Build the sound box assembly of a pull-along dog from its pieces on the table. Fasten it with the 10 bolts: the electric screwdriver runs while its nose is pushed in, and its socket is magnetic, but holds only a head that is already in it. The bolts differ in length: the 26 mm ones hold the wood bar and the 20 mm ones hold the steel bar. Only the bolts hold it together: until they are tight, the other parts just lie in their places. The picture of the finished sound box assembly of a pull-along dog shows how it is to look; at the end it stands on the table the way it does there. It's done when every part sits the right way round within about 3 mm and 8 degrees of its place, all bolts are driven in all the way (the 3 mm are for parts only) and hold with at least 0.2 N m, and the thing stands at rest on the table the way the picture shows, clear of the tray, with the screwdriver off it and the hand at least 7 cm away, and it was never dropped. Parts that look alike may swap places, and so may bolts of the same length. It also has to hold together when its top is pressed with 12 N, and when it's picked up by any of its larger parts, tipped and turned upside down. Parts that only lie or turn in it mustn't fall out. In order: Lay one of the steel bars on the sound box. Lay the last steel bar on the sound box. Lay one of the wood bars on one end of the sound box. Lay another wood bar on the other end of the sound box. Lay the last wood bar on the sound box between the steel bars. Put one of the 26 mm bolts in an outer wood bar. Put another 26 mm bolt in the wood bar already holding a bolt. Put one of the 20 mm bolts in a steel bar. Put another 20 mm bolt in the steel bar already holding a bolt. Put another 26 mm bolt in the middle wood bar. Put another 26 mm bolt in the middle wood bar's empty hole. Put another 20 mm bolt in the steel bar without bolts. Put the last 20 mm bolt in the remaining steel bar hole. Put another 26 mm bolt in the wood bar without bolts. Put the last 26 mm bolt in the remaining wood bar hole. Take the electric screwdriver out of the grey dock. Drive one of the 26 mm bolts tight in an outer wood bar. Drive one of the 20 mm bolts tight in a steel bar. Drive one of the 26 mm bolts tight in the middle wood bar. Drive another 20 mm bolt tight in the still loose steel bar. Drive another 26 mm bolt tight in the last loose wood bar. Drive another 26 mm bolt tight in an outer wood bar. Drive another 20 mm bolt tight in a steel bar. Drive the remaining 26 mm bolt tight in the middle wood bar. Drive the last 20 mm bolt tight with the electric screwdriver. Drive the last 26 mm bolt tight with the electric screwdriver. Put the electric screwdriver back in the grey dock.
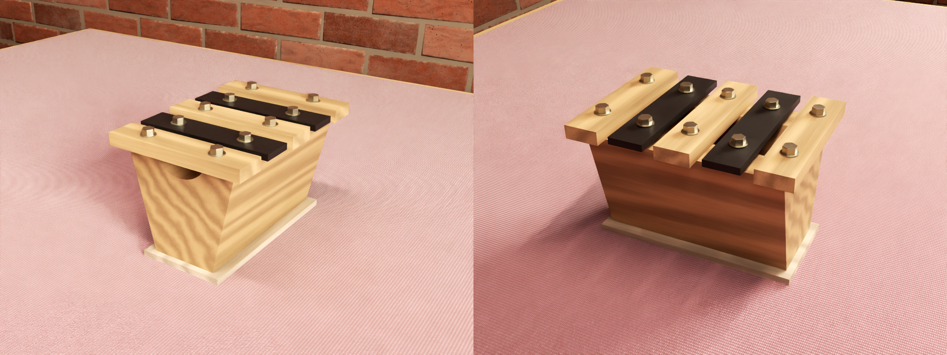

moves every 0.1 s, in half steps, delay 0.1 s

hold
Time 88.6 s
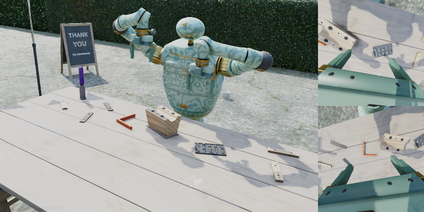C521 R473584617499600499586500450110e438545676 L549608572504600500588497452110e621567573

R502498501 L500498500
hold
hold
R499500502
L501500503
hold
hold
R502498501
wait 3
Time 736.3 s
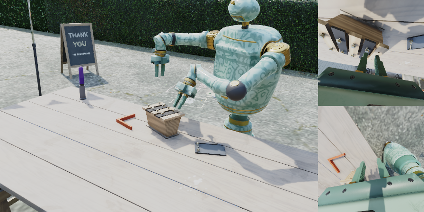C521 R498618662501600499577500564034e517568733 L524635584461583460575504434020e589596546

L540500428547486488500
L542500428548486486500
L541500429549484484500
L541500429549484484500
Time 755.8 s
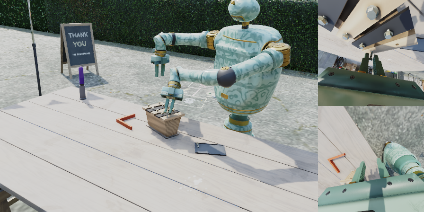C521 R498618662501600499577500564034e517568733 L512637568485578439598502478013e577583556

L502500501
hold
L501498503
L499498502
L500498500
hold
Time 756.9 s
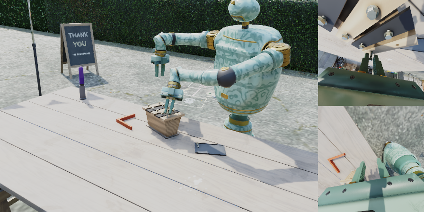C521 R498618662501600499577500564034e517568733 L512638568485578439598502478013e577583556

L502508501
L500510500
L501508498
L503506499
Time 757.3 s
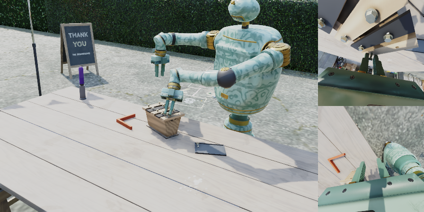C521 R498618662501600499577500564034e517568733 L512640568485578439598502478013e577585557

hold
hold
hold
hold
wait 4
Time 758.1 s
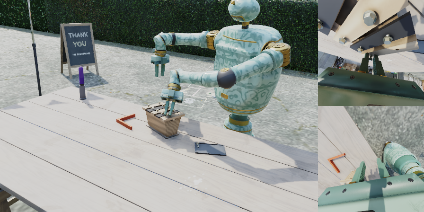C521 R498618662501600499577500564034e517568733 L512640568485578439598502478013e577585557

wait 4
L500500500500500500514
L500500500500500500506
hold
hold
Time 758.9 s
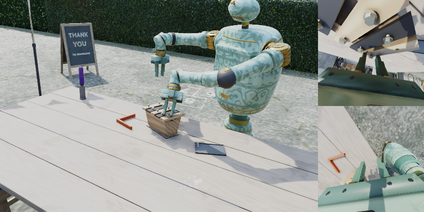C521 R498618662501600499577500564034e517568733 L512641568485578439598502478019e577585557

hold
hold
hold
hold
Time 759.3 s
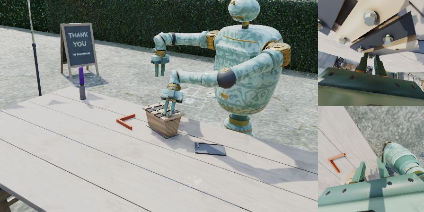C521 R498618662501600499577500564034e517568733 L512641568485578439598502478019e577585557

hold
hold
hold
hold
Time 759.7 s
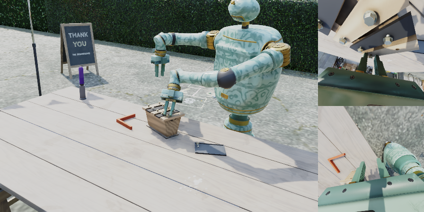C521 R498618662501600499577500564034e517568733 L512641568485578439598502478019e577585557

hold
hold
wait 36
L502496501500500500504
L502492501
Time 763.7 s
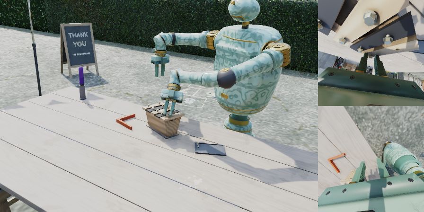C521 R498618662501600499577500564034e517568733 L512640568485578439598502478019e577585557

L502484501498502499500
L506478501499504497500
L511474502497510494500
L515476497496518486500
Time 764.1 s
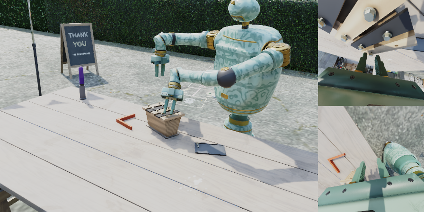C521 R498618662501600499577500564034e517568733 L512637568484578439597500476023e578583555

L521478492493528480500
L526484483491538472503
L529492478489544468500
L532498477488546465496
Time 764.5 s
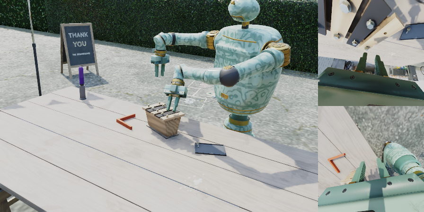C521 R498618662501600499577500564034e517568733 L516633567483577438590486458024e579581550

L532500477488548465500
L532500477488548465500
L533500475486548464500
L532500477485548466500
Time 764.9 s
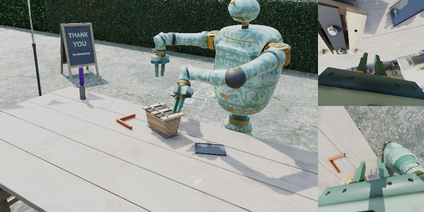C521 R498618662501600499577500564034e517568733 L523634563480576438563462433020e585580542

L530500476485548466500
L531498474485548466500
L532498473485550466500
L531498474485550466500
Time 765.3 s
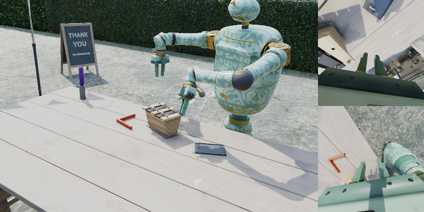C521 R498618662501600499577500564034e517568733 L530634557476575438519441422020e593580533

L530500476485548466500
L532504477485548466500
L531510479483550467500
L526516483483550467500
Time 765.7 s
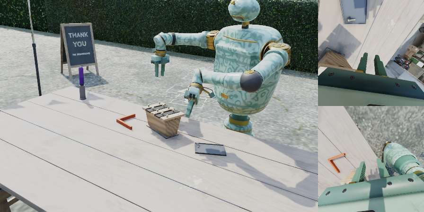C521 R498618662501600499577500564034e517568733 L536634553473575439481434427020e598579529

L520522486483548467500
L515528486483548467500
L515534486483550467500
L514536488481550468500
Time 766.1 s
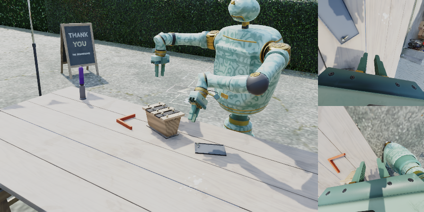C521 R498618662501600499577500564034e517568733 L541639549469574440442435450020e603581525

L513536489480552467500
L512536491480552467500
L513538489480552467500
L514540488480552467500
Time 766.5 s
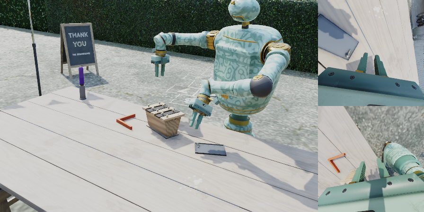C521 R498618662501600499577500564034e517568733 L544647547465573442416448486020e607583524

L513540489480550467500
L512536491480548470500
L510532492481544473500
L510528492484538476500
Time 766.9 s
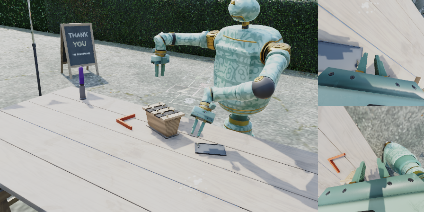C521 R498618662501600499577500564034e517568733 L547656544461574445408473529020e609583523

L509520496488530481500
L508512498493518489500
L503506499497510494500
hold
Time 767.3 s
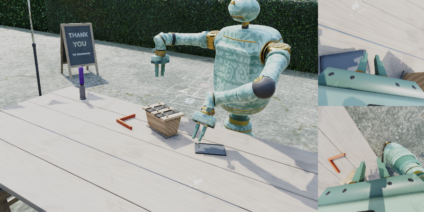C521 R498618662501600499577500564034e517568733 L549660542459574446413487548020e609583523

hold
hold
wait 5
B500498502
B502491510
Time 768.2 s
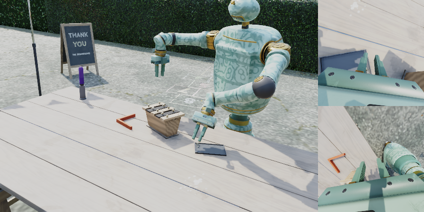C521 R498618662501600499577500564034e517568733 L549660542459574447413488549020e609583523

B506480522
B510468534
B513458546
B516450556
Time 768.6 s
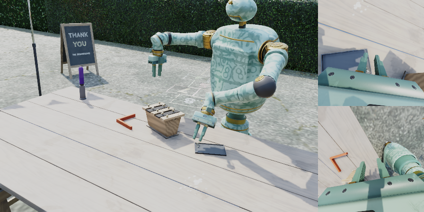C521 R490618659501600499572500570034e500568731 L550660544464574444410487542020e611583530

B518443563
B520438568
B521436570
B520437569
